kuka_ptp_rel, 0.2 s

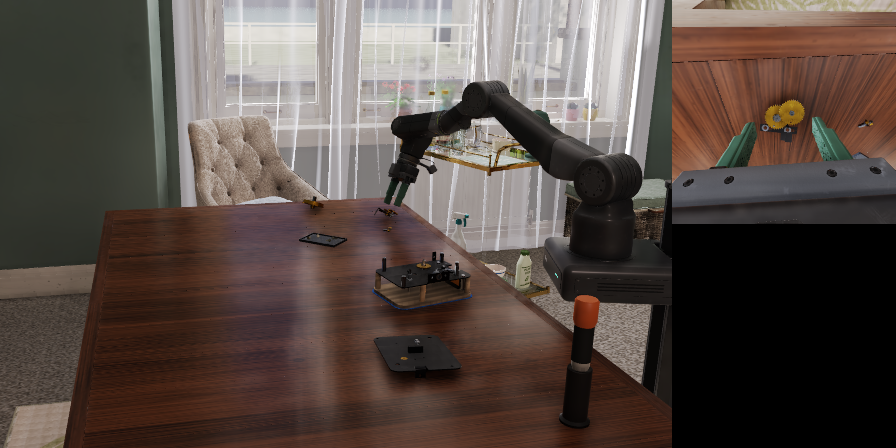R joints 50 77 25 27 80 -79, 563 -545 809, 33 30 -89, -42 90 15, 66. Torso joints 435. Base. Camera 584 1818 1403, 6 -96 -27, -100 -7 1

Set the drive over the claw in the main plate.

PTP_REL {A1 -0.12, A2 -0.02, A3 0.40, A4 0.03, A5 -0.33, A6 -0.03}
GRIP(69.1)
